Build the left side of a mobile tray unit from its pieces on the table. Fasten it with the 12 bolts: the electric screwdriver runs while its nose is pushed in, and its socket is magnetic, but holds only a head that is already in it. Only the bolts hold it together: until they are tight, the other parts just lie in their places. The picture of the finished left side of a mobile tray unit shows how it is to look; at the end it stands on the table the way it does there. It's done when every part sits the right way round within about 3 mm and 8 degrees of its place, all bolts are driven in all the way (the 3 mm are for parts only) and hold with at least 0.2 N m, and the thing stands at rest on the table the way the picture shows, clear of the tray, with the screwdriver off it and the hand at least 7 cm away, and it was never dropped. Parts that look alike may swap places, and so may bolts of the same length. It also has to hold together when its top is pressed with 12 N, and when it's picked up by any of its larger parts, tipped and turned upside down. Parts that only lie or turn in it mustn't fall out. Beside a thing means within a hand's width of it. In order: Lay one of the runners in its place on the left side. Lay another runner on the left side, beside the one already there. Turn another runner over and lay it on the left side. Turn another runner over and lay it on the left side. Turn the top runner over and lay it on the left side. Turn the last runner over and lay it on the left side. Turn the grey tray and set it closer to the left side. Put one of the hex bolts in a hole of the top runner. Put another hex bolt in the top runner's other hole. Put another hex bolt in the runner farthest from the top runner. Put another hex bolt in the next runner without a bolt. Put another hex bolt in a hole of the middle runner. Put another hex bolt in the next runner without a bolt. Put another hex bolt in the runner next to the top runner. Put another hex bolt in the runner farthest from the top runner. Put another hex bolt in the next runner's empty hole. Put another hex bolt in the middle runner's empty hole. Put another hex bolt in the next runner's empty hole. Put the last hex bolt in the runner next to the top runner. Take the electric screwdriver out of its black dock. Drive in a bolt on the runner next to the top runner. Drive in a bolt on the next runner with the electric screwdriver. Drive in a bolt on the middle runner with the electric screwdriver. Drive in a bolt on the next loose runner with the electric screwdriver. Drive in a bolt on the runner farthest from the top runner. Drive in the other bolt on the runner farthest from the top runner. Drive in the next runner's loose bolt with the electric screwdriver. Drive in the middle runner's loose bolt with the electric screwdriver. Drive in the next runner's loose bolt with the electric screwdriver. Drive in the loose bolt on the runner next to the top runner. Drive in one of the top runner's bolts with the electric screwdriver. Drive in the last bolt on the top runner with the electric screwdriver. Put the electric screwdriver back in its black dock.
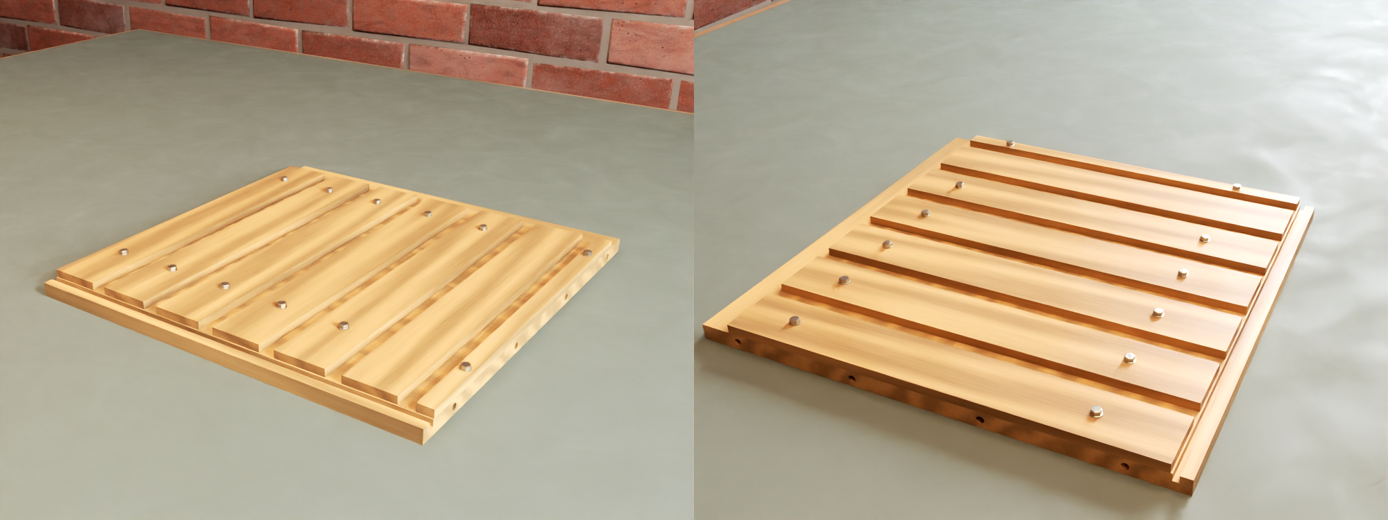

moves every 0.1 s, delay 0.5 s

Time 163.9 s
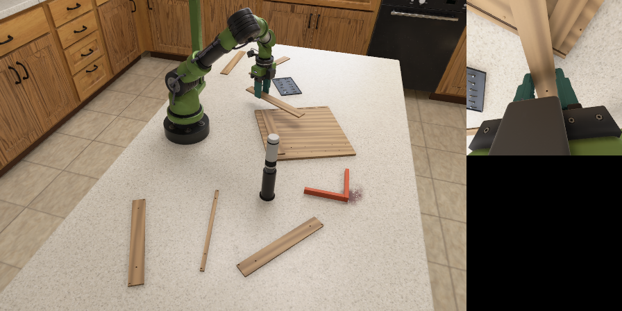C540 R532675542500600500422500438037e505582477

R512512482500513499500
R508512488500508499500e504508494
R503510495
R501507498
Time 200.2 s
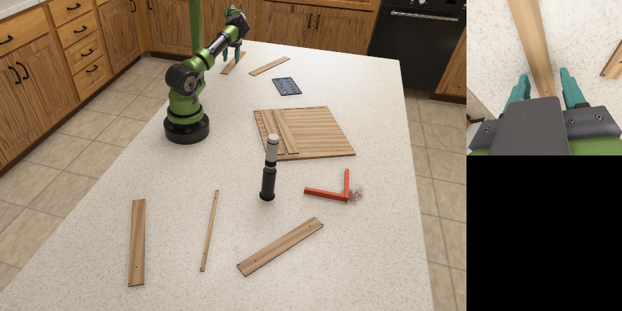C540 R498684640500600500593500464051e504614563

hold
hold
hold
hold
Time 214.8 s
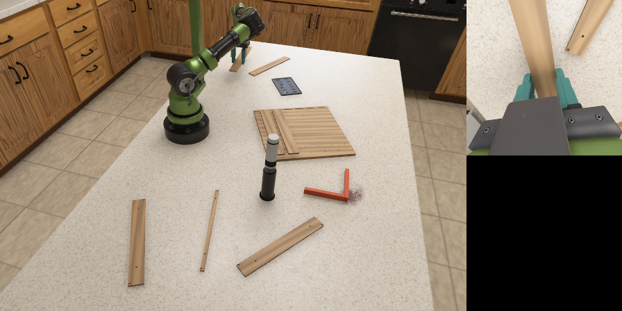C540 R509674614501600500596499473037e518601538

R523498450499495500500
R522499450500495500500e496494453
R521499450500495500500
R522500449499495500500
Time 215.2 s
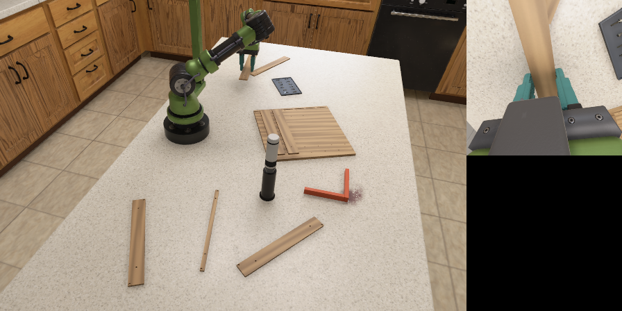C540 R518673593500600500598500480037e522596517

R522500449499495500500e488497457
R521501448500496500500
R521502449500496500500
R522503450499495500500
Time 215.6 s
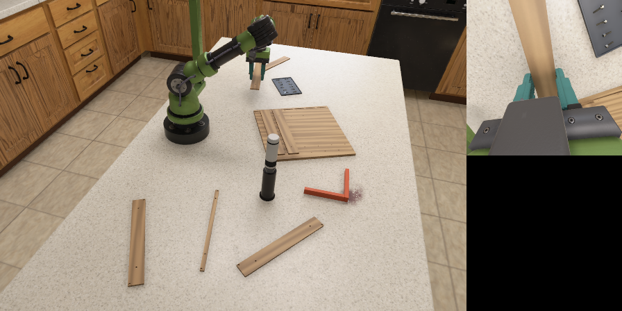C540 R528673571500600500599500487037e521593497

R522504450499495500500e484503468
R523503449499496500500
R523502449500496500500
R523503449500495500500
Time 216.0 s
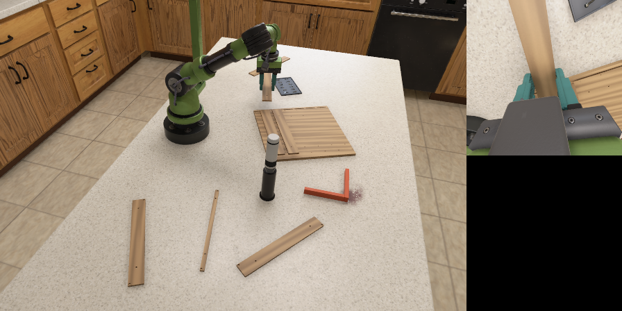C540 R537673549500600501600500494037e514591478

R522504449500495500500e485506477
R522505448499495500500
R521507449499496500500
R519511455499496500500
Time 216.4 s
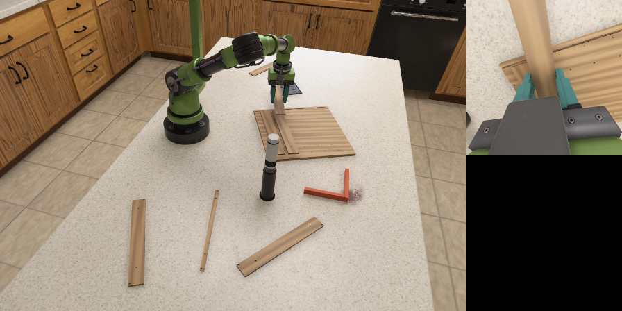C540 R547674528500600500600500501037e507592465

R516513464500496499500e496512488
R511514475
R507514484500499500500
R504511493
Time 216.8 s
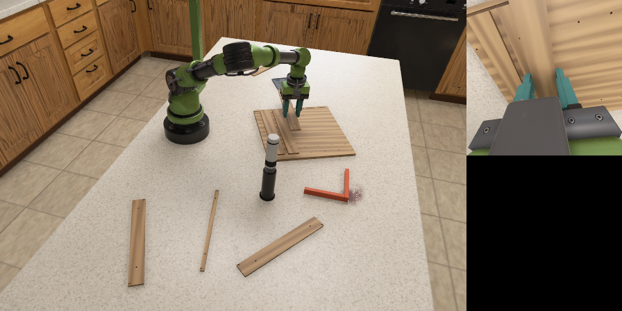C540 R556677506499600500600501508037e501595457

R501507498
R500503500
hold
hold
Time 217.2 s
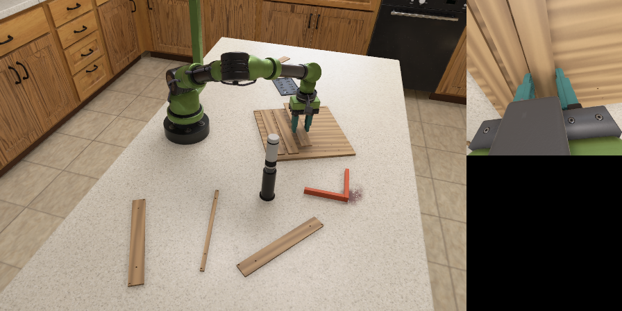C540 R562682494500600500599500512037e501599453

hold
hold
hold
hold
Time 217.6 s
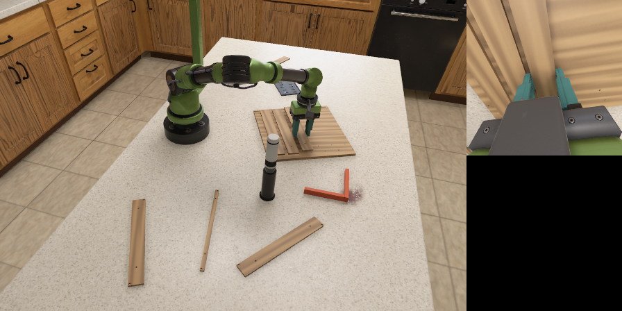C540 R562684493500600500599500512037e501600453

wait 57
R500502500
R500504500
R500505501
R500504500
R500503500
R501503500
hold
R500502501500500499500
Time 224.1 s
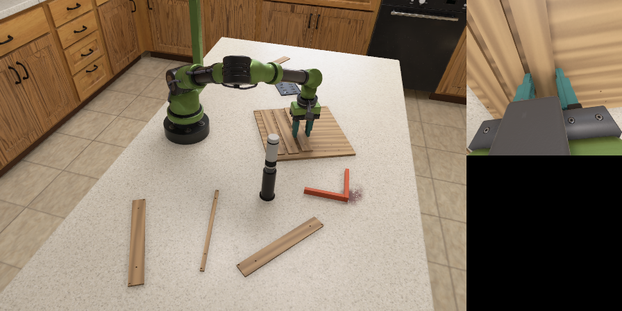C540 R562686494500600500599500512037e502601453

hold
R499501499
hold
R500502499
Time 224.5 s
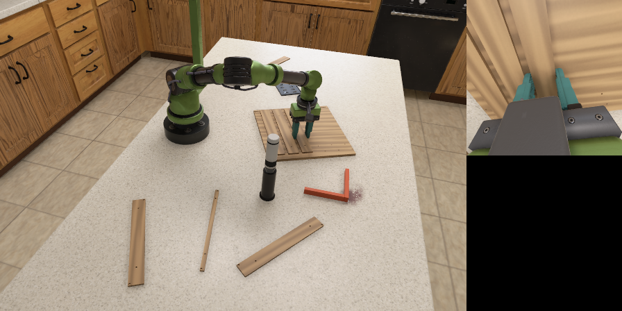C540 R562687494500600500599500512037e502601453

R501502500
hold
hold
R500502500
